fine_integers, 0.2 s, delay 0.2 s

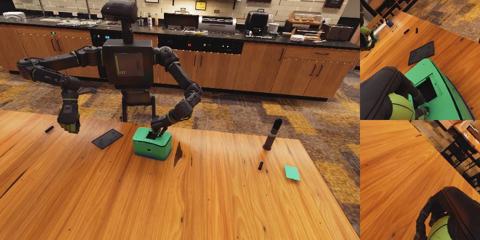R 510 -219 161, 0 0 -100, 100 -3 0, 0, tips 16 42 107, 19 50 108, 6 44 67, -10 42 59, -22 40 54. L 506 156 122, -4 -9 -100, 35 93 -10, 0, tips 15 -38 124, 16 -56 125, 6 -45 63, -10 -43 56, -22 -41 51. Base. Camera 1233 146 748, -80 13 -59, 12 99 5
50959,-21907,16142,-22587,-21816,11,0,1649,4183,10655,1941,5002,10787,607,4386,6750,-975,4177,5948,-2174,4010,5429,50556,15646,12168,-5572,-30677,1519,0,1493,-3792,12436,1603,-5614,12527,634,-4486,6306,-1008,-4304,5593,-2179,-4148,5076,0,0,0

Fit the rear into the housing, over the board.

50958,-21886,16147,-22593,-21823,29,0,1948,5333,9903,2142,4046,10087,599,4388,6763,-986,4153,5863,-2153,4007,5438,50540,15733,11353,-5526,-30697,1619,39,1605,-4556,12165,1731,-4795,12242,630,-4485,6295,-1021,-4330,5576,-2133,-4129,5088,-13,-9,-1
